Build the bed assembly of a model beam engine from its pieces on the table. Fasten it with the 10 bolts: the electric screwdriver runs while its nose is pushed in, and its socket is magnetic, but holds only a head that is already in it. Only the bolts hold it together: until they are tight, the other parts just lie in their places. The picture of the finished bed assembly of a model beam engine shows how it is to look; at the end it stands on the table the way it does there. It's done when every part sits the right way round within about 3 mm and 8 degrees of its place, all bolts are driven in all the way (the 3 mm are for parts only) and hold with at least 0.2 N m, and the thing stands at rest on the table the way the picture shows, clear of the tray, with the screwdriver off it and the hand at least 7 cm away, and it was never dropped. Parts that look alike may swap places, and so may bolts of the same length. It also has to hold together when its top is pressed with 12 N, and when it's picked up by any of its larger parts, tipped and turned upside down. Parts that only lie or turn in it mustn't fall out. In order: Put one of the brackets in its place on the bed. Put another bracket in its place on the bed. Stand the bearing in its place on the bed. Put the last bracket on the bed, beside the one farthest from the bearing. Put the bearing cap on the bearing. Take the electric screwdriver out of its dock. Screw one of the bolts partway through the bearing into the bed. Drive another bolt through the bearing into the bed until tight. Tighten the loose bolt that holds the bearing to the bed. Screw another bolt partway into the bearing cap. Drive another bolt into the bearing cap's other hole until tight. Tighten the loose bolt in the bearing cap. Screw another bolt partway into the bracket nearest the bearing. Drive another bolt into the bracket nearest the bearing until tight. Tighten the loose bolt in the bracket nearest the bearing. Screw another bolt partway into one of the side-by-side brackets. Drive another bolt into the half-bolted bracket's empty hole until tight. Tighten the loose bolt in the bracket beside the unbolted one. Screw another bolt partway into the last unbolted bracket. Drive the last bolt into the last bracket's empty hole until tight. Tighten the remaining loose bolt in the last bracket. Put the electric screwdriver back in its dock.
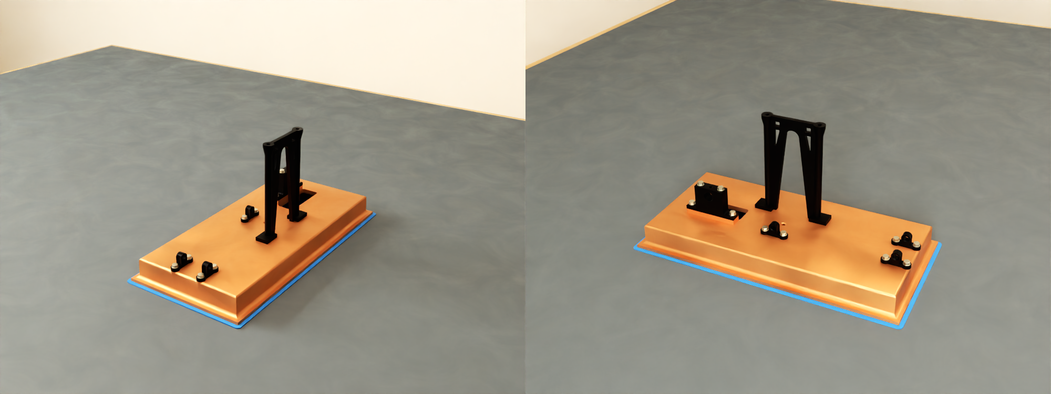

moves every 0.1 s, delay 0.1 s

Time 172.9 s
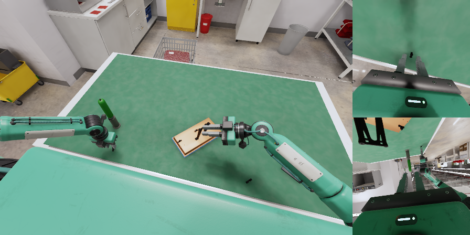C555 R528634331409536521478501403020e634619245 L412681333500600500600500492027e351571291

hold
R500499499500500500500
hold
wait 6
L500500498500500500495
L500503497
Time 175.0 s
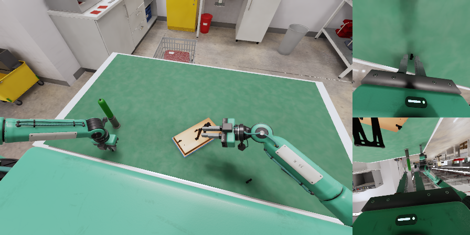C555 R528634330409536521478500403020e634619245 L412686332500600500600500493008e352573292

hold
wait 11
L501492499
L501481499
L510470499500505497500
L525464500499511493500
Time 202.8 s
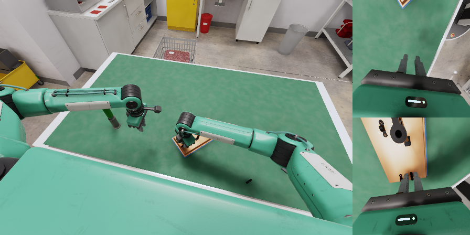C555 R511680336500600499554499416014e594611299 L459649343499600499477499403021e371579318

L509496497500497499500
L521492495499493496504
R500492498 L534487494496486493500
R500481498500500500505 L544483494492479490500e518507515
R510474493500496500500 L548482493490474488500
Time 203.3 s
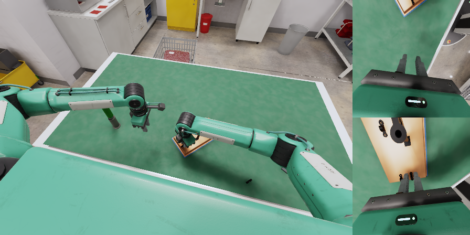C555 R511678336500600500554499416015e595610299 L468646342507600496491497400025e376581322

R526473485500491501500 L546484493488472488500
R538480478499486502500 L543485493486472488500
R542491473499482502505 L541485494485473489503
R544500471499478502500e545485479 L541485493483473490500
R544503472499476502505 L541486492482474490496
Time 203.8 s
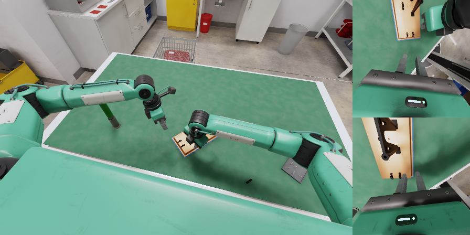C555 R526669327498600499571501430024e615603293 L491638339532593483536471411028e384587326

R546504473500474502500 L542486491480474491500
R545506473500472502504 L543484491479476492500
R545507473501471501500 L544483492479478493500e523514508
R544508472501471501504 L544484494480481494500
R544506471501470500500e533478469 L537487496484486495500
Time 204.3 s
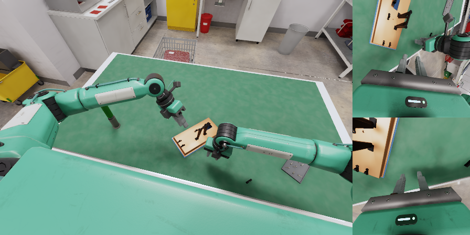C555 R549672313496600498596503472038e636594277 L513630336555578470561438450024e394595329

R546503473502470500505 L527491496490491497500
R546501473502471499500 L515494497495495498500
R545502471501472499504 L506498497
R545502472501474498500e525476465
R545503475501476498503
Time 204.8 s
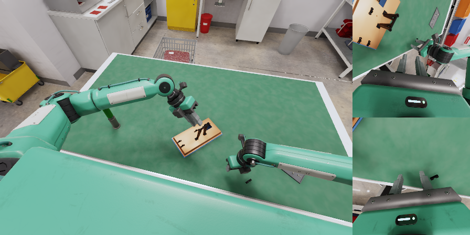C555 R572675300497600499597503524046e651582259 L523627335562571467563430467024e399598331

R539507479501480498500
R532514482501485499500
R521519487500491499500
R511520493
R503514499
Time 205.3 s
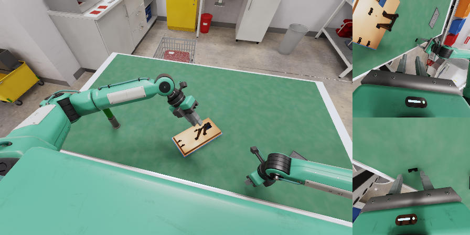C555 R589681291499600500587500549049e656578248 L523627335562571467563430466024e399597331

R500507500
hold
hold
hold
L499499499
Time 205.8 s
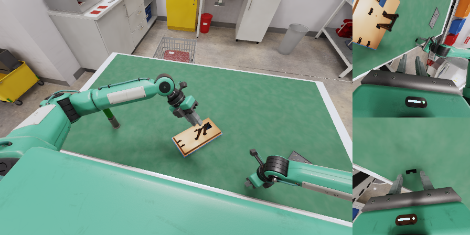C555 R590684291500600500587500549049e656579248 L523627335562571467563430466024e399597331

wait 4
R500501499500500500495
R500505499
R500509499e498502505
R500510498
R500508498
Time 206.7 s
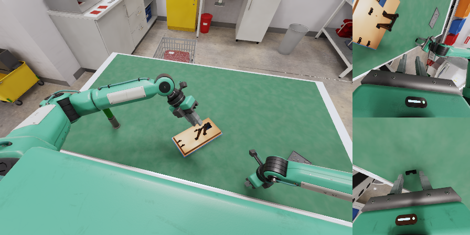C555 R590687291500600500587500549044e655580249 L523627335562571467563430466024e399597331

R500506498500501500500
R501502500
R500500500
hold
R499499499500500500460
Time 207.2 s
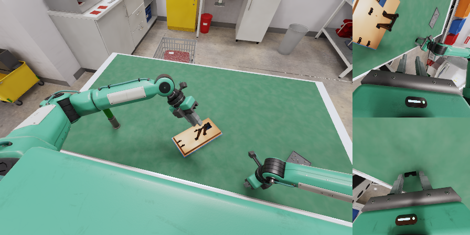C555 R590689291500600500588500548044e655581249 L523627335562571467563430466024e399598331

R499499499500500500460
R500499499500500500460
R500499499500500500490
R499499500500500500490
R499499500501500500490
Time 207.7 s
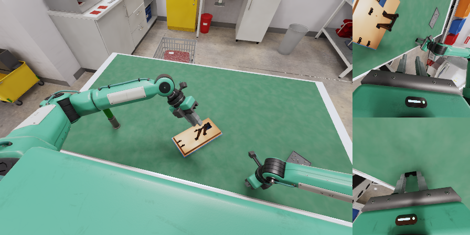C555 R590689291499600500588501548031e655581249 L523627335562571467563430466024e399598331

hold
hold
hold
hold
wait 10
R500491499
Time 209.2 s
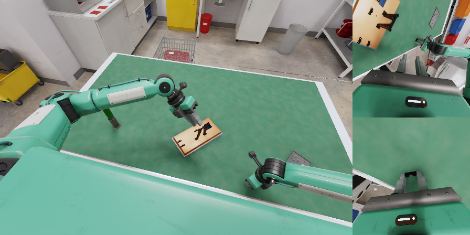C555 R590689291499600501588500548031e655581249 L523627335562571467563430466024e399598331

R500479500
R493470505501497502500
R481466511502494505500
R471468518504492508500e501490510 L500500499
R465472522506490511500 L501502498
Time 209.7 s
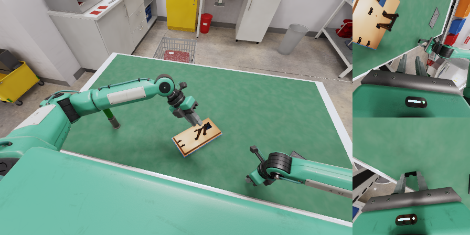C555 R584675295493600504584504554031e656576249 L523627335562571467563430466024e399598331

R461475524509488513500 L503504496
R458475525511486514500 L506506494
R457474525512486514500e496499515 L507507494
R456473527512487515500 L507508495
R457472528513487515500 L507509497
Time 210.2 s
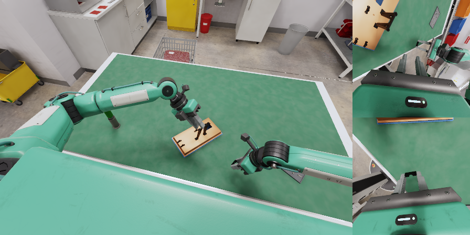C555 R563662308467593516567511574031e655575256 L526630333562571467563430466024e401600331

R460473527514488514500 L507509497
R461472527515489513500e494501515 L507509495
R461471526515491512500 L506508494
R463472525513493510500 L506507495
R466475523511495508500e490504521 L505507496
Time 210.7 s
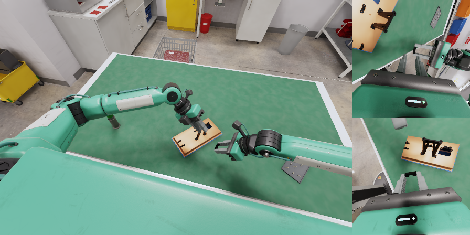C555 R543648322444577529550504586031e651577264 L530636331562571467563430466024e405603330

R474481518507497506500 L505505497
R481486513505498504500 L503503497
R490492506 L501501498
R495496501 L500500498500500500500
hold
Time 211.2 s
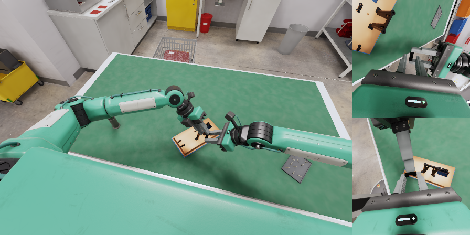C555 R534642328438571533547500588031e648577269 L532637330562571467563430466024e406604330

hold
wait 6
L500500498500500499503
L502503496
L504506495500500498496
L505507495
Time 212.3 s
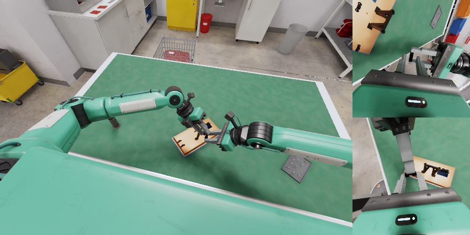C555 R534642328438571533547500588031e648578269 L533638330563570467562429467025e407605330

L504506495
L502502497
hold
L500499499500499500477
L499499499
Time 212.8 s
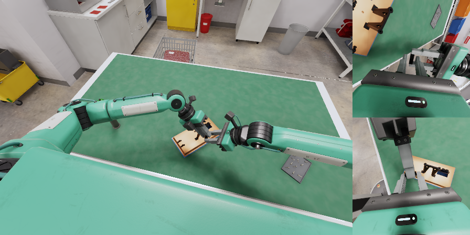C555 R534642328438571533547500588031e648578269 L534640328564570467561428467013e408606329

L499500499500500500500
R499499500501500500500
R500499499
L499499499
hold
hold
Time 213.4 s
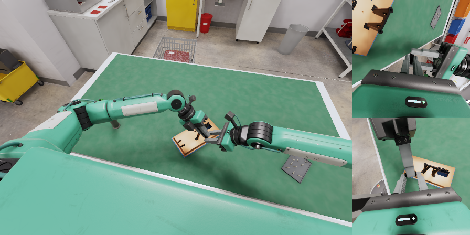C555 R534642328438571533547500588031e648578269 L534640328564570467561428467010e408606329

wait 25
R499499499500500500514
hold
hold
hold
L500499499
hold
R502497498 L498497500
R509489495 L491490503
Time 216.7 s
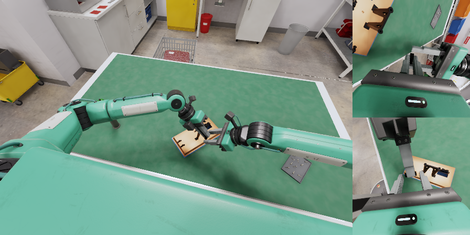C555 R534642328438571533547500588045e648577269 L534640328564570467561428467010e408606329

R520484491501500499503 L487482510501501501500
R535487487502499496500 L493477520505504504500
R546496487504498493494e519475466 L503480530510506507500
R553506491505497490500 L515495537513509511500e537475527
R552513495505496488496 L521512540515511514500
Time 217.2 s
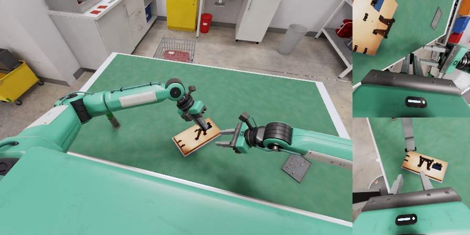C555 R551637324443574535545493589040e657566254 L532632339557577470564436457010e413597337

R552516497505496486500 L521523539517513516500
R553516496504495485497 L517530536518514517500
R554516495503494484500 L513535534518515518500
R554517495502493484496 L511539532517515518500
R554518496501492483500e503491485 L510543529515514518500
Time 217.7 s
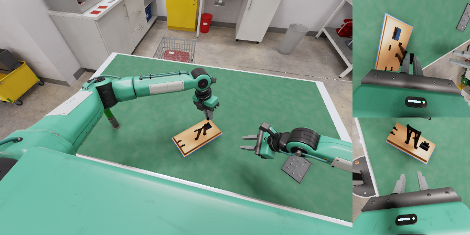C555 R579646322459584536533476591029e661562240 L541647358524596485563472427010e440589345

R552518495500492483497 L508543522513511516500
R554518493499491483500 L504542514510508512500
R554519492497490484497 L500539507507505508500
R553516493495489485500 L499529503
R553516493494489486496 L499520500e509509498
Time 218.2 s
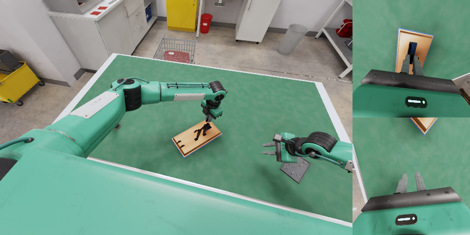C555 R607658320479593530509472595023e661561234 L544669367501600499554499416010e457593342

R553516493494489487500e501497502 L499509499
R552515493493489489497 L499502499
R551512496492489491500 L499498500500500500500
R549514494492489492497
R551514492492489493500
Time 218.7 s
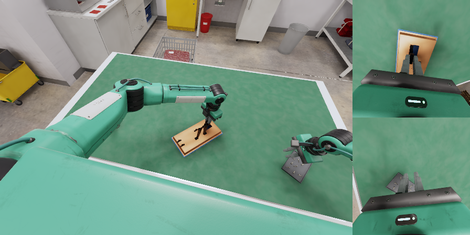C555 R632663317492598517487482598016e661557234 L544670368501600500554499416010e457592342

R552514491492490495497
R550515492493491496500e498503513
R546518493494492497500
R537521494496494498500
R527525494497496498500
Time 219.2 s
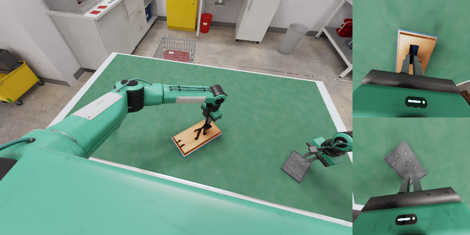C555 R660674314499600502468497595010e660561240 L544671367501600500554499416010e457592342

R514523497
R504518499499499499503
R499509499
R498502499500500499495
hold
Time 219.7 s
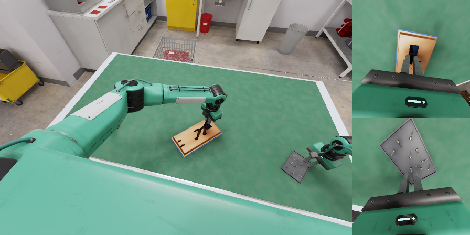C555 R666683313500600500465500594012e659565244 L544671367501600500554499416010e457592342

hold
hold
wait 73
L499500500
L499502501
L498504501
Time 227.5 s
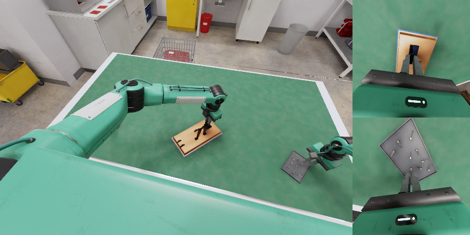C555 R666683313500600500466500594007e659565244 L544671368501600500554499416010e457592342

L498505500500501500500
L499505500
L499504500
L499504500
L499503499
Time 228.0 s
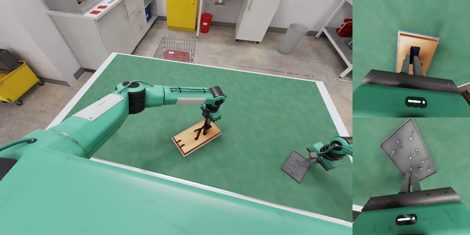C555 R666683313500600500465500594007e659565244 L544674368500600499553499415010e458594341

hold
hold
L499499499
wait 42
L498500499
hold
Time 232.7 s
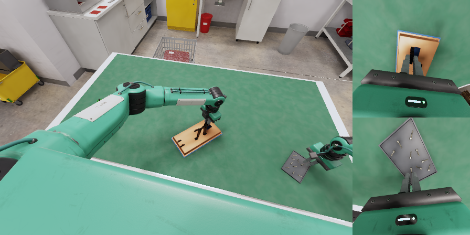C555 R666683313500600500466500594007e659565244 L544675368500600499553499415010e458594341

hold
L499499499
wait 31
L499499499500501500500
L499500499
hold
hold
hold
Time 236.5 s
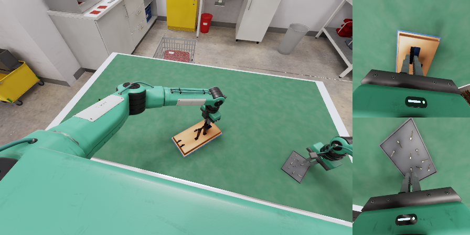C555 R666683313500600500466500594007e659565244 L544675368500600500552499415010e458594341

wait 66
L499500499500500500514
L499500499500500500508
hold
hold
hold
hold
hold
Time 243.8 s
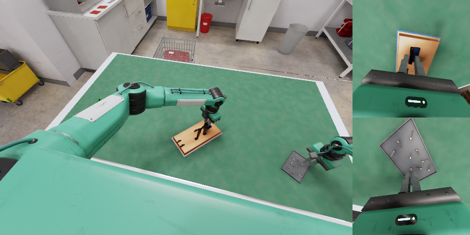C555 R666683313500600500465500594007e659564244 L544676368500600499552499415018e458594341

L499491500
L499480500500500500504
L490469501499499500500
L476464501499497500500
L462465501498495500500e461483512
L454473499498494500500
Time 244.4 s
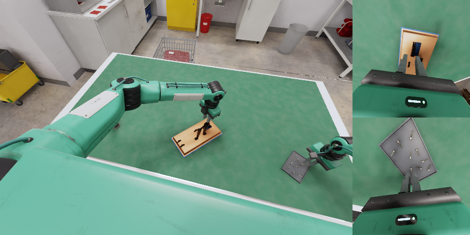C555 R666683313500600500466500594007e659564244 L538663369500600499554499416022e447588345

L450479500498493500500
L449483500497492500505
L449482500497491500500
L451482499497491500504e456489497
L451482499498491500500
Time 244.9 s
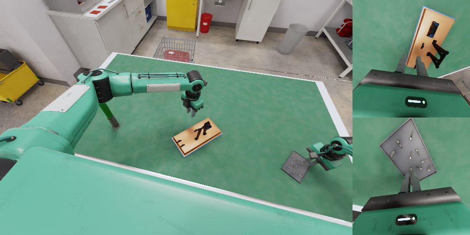C555 R666683313500600500466500594007e659564244 L514653368501600495565495425030e422583345

L451482500498490500500
L449483499498490500500
L449482499499490500505
L448483500499490501500
L449483501499490500500e459486485
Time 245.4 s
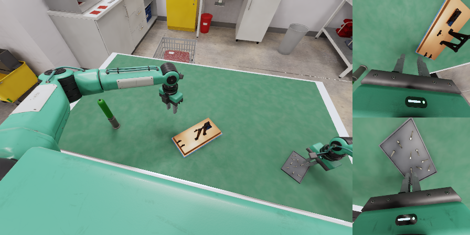C555 R666684313500600500466500594007e659565244 L488644368503600493578494437035e397578338

L450484501499490500500
L449484501500490500505
L448485501501490501500
L448485501501490501500
L450484501501491501500e468485476
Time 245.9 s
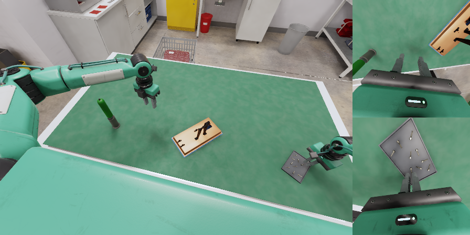C555 R666683313500600500465500594007e660564244 L465636369504600494587494451040e380572329

L449483502501491501505
L450484502501492501500
L451485502501492501500
L452485501501493501500
L452484501502493501505
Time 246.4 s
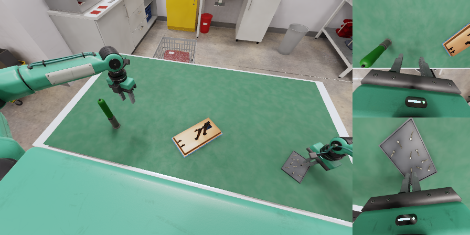C555 R666683313500600500466500594007e660565244 L437628370503600497594496466045e361564312

L451483501502494502500
L449483500501494502500
L451485500501495501500
L457489501501496501500
L468497501
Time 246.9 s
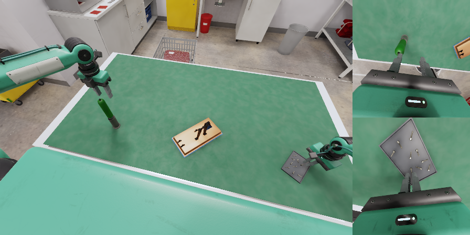C555 R666683313501600500466500594007e660565245 L412620370501600499597499476050e352558298

L483506500500499501505
L494508499
L499504499500500500497
hold
hold
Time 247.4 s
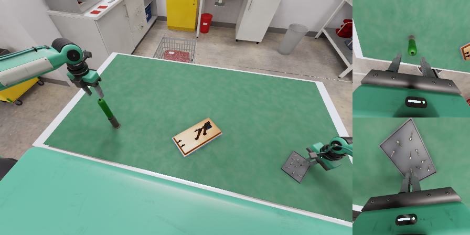C555 R666683313501600500465500594007e660565245 L405622370500600499597499477052e351558295

hold
hold
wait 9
L500502499
L501508499501500501500
L503516499
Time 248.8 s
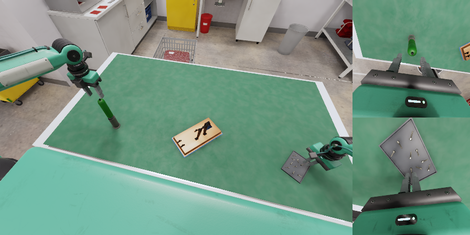C555 R666683313501600500466500594007e660565245 L406623371500600500597500477052e351558296

L503523499e503503506
L502529500501500500500
L501530500
L500530498
R500499499 L499527498
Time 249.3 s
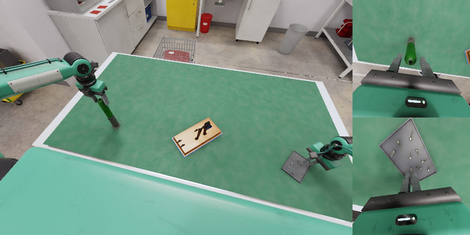C555 R666683313501600500465500594007e660565244 L407636371499600501597501477052e352560298

L498523498
L498517499
L499511499
L500505499
hold
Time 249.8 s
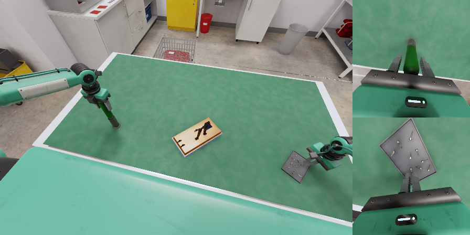C555 R667683313501600500466500594007e660565244 L406646370500600501597501477052e353563299

L499499499500500500460
L499499499500500500460
L499499499500500500460
L499499499500500500490
L499499499500500500490
L499499499500500501490
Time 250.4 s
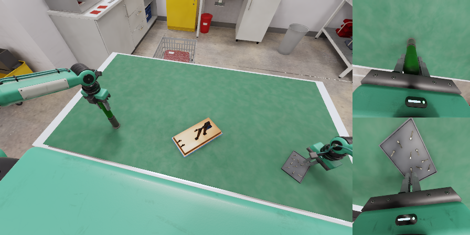C555 R666683313501600500466500594007e660565244 L406646370500600501597500477034e353563299

hold
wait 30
R499500499
R499502500
R499503500501500501500
R499504500
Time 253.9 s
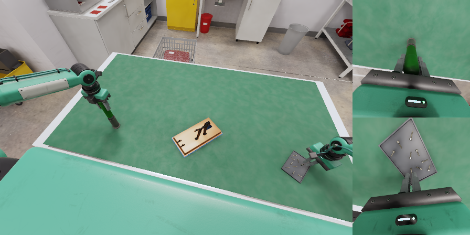C555 R666684313500600500466500594007e660565245 L406646370500600501597500477034e353563299

R499504499
R498504500
R498503500
R499503499
R500502499
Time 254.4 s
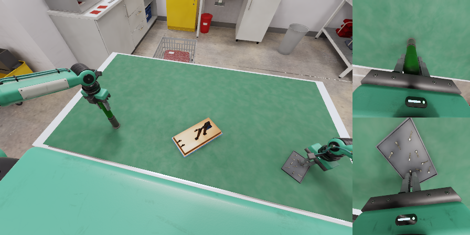C555 R666686313500600501465499594007e659567246 L406646370500600501597500477034e353563299

R500502499
R499502499
hold
R499501499
hold
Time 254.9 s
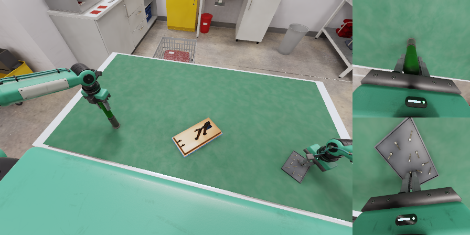C555 R666688313500600501466499594007e659567246 L406646370500600501597500477034e353563299

R500500499
R500500499
hold
R500499499 L500499499500500500500
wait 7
R499500499500500500493
